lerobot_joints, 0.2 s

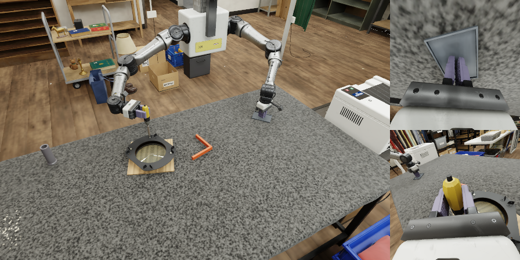R joints 39 72 -43 54 -9 68 -100, 549 -612 206, 70 71 -5, 71 -70 0, 29. L joints 82 14 -110 61 94 -67 63, 632 97 15, 0 0 -100, 27 -96 0, 7. Torso joints 277. Base. Camera 1556 -838 942, -68 34 -65, 44 90 0
{"right_j1.pos": 38.6, "right_j2.pos": 71.7, "right_j3.pos": -43.2, "right_j4.pos": 54.3, "right_j5.pos": -9.0, "right_j6.pos": 67.8, "right_j7.pos": -100.4, "right_grip.pos": 31, "left_j1.pos": 82.1, "left_j2.pos": 14.0, "left_j3.pos": -110.3, "left_j4.pos": 60.8, "left_j5.pos": 94.4, "left_j6.pos": -67.0, "left_j7.pos": 63.0, "left_grip.pos": 7, "t1.pos": 277.0, "forward.pos": 0.0, "left.pos": 0.0, "turn_left.pos": 0.0}

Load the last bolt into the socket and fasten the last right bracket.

{"right_j1.pos": 38.4, "right_j2.pos": 71.6, "right_j3.pos": -43.2, "right_j4.pos": 54.4, "right_j5.pos": -9.1, "right_j6.pos": 67.7, "right_j7.pos": -101.0, "right_grip.pos": 0, "left_j1.pos": 82.1, "left_j2.pos": 14.1, "left_j3.pos": -110.4, "left_j4.pos": 60.9, "left_j5.pos": 94.3, "left_j6.pos": -66.9, "left_j7.pos": 63.1, "left_grip.pos": 0, "t1.pos": 276.6, "forward.pos": -0.1, "left.pos": 0.0, "turn_left.pos": 0.0}
